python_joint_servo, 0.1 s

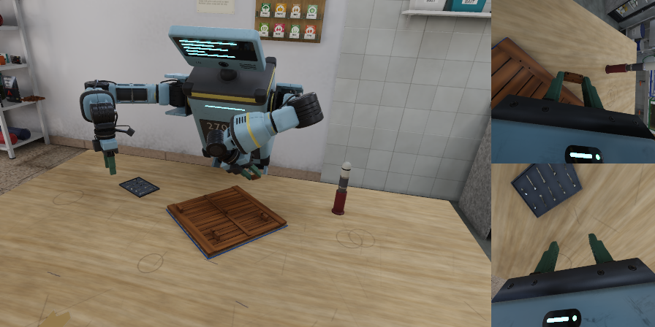R joints 125 64 -94 109 -88 89 -94, 482 -340 131, -1 0 -100, 65 76 -1, 58. L joints 135 19 -118 109 -58 103 -102, 347 172 123, -46 54 -70, 21 84 51, 35. Torso joints 361. Base. Camera 1386 384 646, -89 -21 -41, -25 97 4
right.servo_j([2.182, 1.112, -1.647, 1.908, -1.536, 1.562, -1.636])
right.gripper.move(0.058)
left.servo_j([2.354, 0.329, -2.053, 1.897, -1.016, 1.793, -1.787])
left.gripper.move(0.035)
torso.move(0.361)
base.move(0.000, 0.000, 0.000)

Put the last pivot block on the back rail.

right.servo_j([2.198, 1.116, -1.622, 1.913, -1.524, 1.588, -1.633])
left.servo_j([2.346, 0.285, -2.058, 1.862, -0.965, 1.788, -1.921])
left.gripper.move(0.027)
torso.move(0.350)
